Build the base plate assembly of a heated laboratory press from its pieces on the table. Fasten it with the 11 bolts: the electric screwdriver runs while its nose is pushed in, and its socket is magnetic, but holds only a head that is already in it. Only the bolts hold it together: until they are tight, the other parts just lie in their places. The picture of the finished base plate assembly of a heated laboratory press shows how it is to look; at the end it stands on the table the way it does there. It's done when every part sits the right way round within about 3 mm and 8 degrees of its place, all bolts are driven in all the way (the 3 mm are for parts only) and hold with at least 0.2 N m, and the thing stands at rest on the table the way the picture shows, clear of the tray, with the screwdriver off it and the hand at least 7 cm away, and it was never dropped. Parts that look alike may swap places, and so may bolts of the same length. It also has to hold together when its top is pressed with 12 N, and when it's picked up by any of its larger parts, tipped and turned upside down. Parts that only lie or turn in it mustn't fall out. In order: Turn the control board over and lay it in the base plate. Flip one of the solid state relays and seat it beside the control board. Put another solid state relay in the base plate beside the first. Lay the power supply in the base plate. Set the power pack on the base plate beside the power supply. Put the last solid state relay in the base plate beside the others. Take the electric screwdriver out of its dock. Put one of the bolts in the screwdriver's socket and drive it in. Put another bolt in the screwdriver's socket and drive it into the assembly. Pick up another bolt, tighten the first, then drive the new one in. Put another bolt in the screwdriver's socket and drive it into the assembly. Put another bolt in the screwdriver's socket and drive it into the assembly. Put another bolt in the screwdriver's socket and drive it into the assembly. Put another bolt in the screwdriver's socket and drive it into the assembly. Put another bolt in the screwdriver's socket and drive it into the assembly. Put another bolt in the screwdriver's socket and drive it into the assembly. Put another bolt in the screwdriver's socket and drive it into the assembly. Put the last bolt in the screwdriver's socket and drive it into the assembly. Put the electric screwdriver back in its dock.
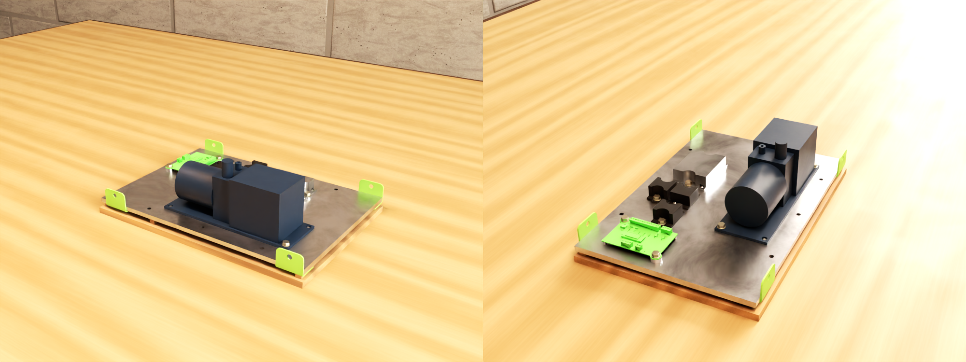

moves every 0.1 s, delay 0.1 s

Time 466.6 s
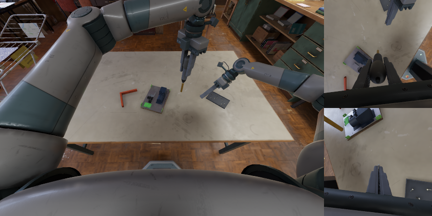C557 R569646370442581490555548568001e648571304 L534594368500600499556499417034e454539343 E499556

R476496499517487510500 L517496503
R476496499517488510500 L509497501
R476496499518488510500 L504498500
R475496499518488509500 L501501499
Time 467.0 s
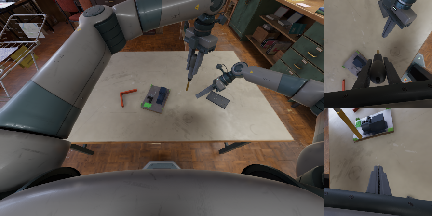C557 R561645370434575496539539584001e649575302 L541594369500600500558499419034e461538342 E499556

R475495499518489509500 L499507499
R475495498518489509500 L498511498
R476495498519489509500 L498513498
R477495498519490508500 L498510498
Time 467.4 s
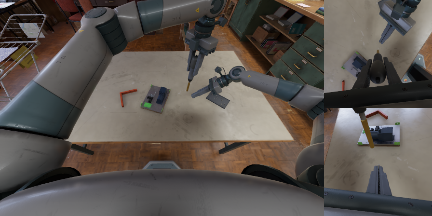C557 R553644370426568501523523594001e649579300 L542596370501600500558499419034e461539343 E499556

R479496498517491507500 L499506498
R482496497514493505500 L499502499
R487497498510495504500 L499500499
R491497498507497503500 L499500499
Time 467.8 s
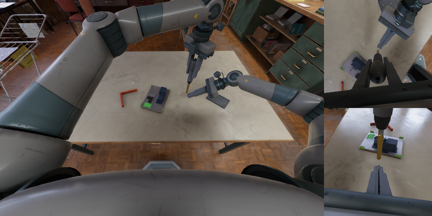C557 R547643369421561505512507599001e649584298 L542599369501600500558499419034e461541343 E499556

hold
hold
L498499499
hold
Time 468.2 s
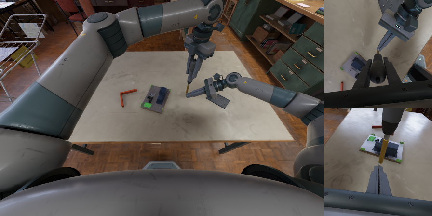C557 R544643369419558507508499600001e649585298 L542600370501600500558499419034e461541343 E499556

hold
hold
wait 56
L499498498500501500500
L500500498500505501500
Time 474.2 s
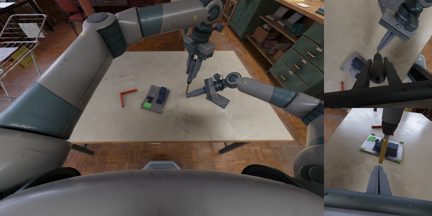C557 R544643369419558507508499600001e649585298 L542600370501600500558499419034e461542343 E499556

L501501497500510501500
L501503497501513501500
R500498499 L501503497501514501500
L500503498501514501500
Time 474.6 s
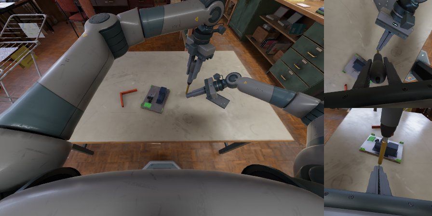C557 R544643369419558507508499600001e649585298 L542601369500600500551500414034e462542343 E499556

L499502498500513501500
L499502498500509500500
L499501498
L499500499
